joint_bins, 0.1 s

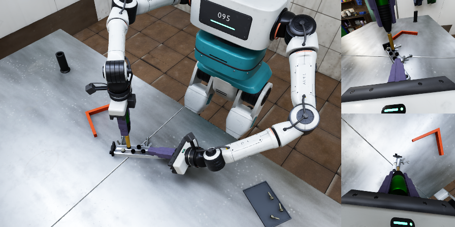R joints 98 10 -102 54 -78 86 -80, 590 -93 908, 0 0 -100, -85 -53 0, 36. L joints 62 32 -88 70 -37 36 -88, 556 -7 796, 16 -88 -44, -98 -18 0, 0. Torso joints 319. Base. Camera 1000 405 1723, -52 -38 -76, -60 80 1

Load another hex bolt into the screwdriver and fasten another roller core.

128 128 128 128 128 128 128 0 128 128 128 128 128 128 128 0 128 128 128 128
